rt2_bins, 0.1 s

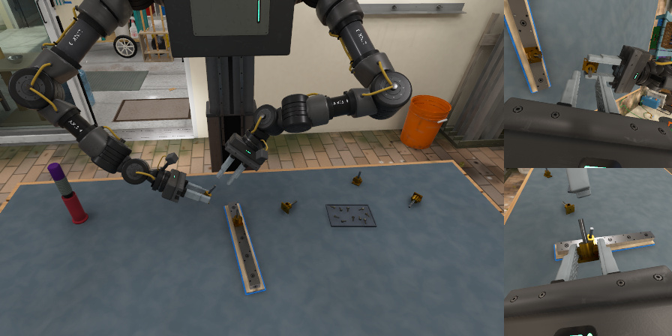R 395 -100 127, 12 89 -43, 95 2 30, 30. L 385 -39 187, 24 -63 -74, -19 -78 60, 26. Camera 1056 -33 777, -77 8 -64, 10 100 1

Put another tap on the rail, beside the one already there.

0 129 130 128 129 129 129 255 128 128 128 128 128 128 195
